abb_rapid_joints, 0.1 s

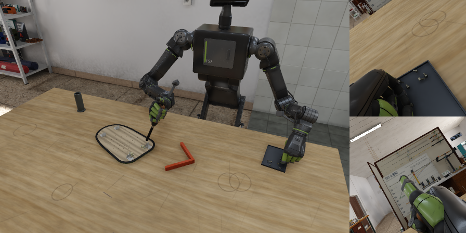R joints 32 31 -48 104 133 35 -31, 601 -77 214, 69 72 -11, 68 -59 43, 0, tips 66 95 80, 21 32 67, 6 29 60, -11 27 59, -29 44 74. L joints 1 28 22 105 -134 81 167, 429 392 -2, -2 -14 -99, -100 10 1, 0, tips 18 -40 105, 19 -54 107, 7 -45 63, -10 -43 57, -22 -42 51. Torso joints 364. Base. Camera 1330 255 728, -78 -32 -54, -38 93 0
T_ROB_R: MoveAbsJ [31.8,31.3,-47.9,104.2,133.4,35.4,-30.7], vmax, fine, tool0;
T_ROB_R: g_MoveTo 0.0;
T_ROB_R: Set_thumb [65.8,95.0,79.5];
T_ROB_R: Set_index [21.3,32.3,67.0];
T_ROB_R: Set_middle [5.5,29.0,59.8];
T_ROB_R: Set_ring [-11.2,26.6,59.3];
T_ROB_R: Set_little [-28.6,44.0,73.7];
T_ROB_L: MoveAbsJ [1.2,28.1,22.0,104.7,-134.4,80.9,166.9], vmax, fine, tool0;
T_ROB_L: g_MoveTo 0.0;
T_ROB_L: Set_thumb [18.1,-40.4,105.2];
T_ROB_L: Set_index [19.0,-54.0,106.7];
T_ROB_L: Set_middle [6.7,-44.9,63.0];
T_ROB_L: Set_ring [-9.7,-42.5,56.5];
T_ROB_L: Set_little [-22.1,-41.6,51.3];
Set_torso [363.9];
Set_base [0.0,0.0,0.0];

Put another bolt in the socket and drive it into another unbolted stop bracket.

T_ROB_R: MoveAbsJ [32.1,31.6,-48.1,104.4,134.0,35.7,-31.2], vmax, fine, tool0;
T_ROB_R: Set_thumb [64.1,95.4,80.6];
T_ROB_R: Set_index [21.5,33.5,63.1];
T_ROB_R: Set_middle [5.4,32.5,58.4];
T_ROB_R: Set_ring [-11.6,29.5,55.1];
T_ROB_R: Set_little [-28.7,43.9,72.3];
T_ROB_L: MoveAbsJ [1.7,28.8,22.4,106.2,-133.9,82.6,168.1], vmax, fine, tool0;
T_ROB_L: Set_thumb [18.2,-42.1,104.6];
T_ROB_L: Set_index [19.1,-52.1,105.7];
T_ROB_L: Set_middle [6.6,-44.9,64.5];
T_ROB_L: Set_ring [-9.8,-42.6,57.6];
T_ROB_L: Set_little [-21.0,-40.6,53.0];
Set_base [0.1,0.1,0.0];
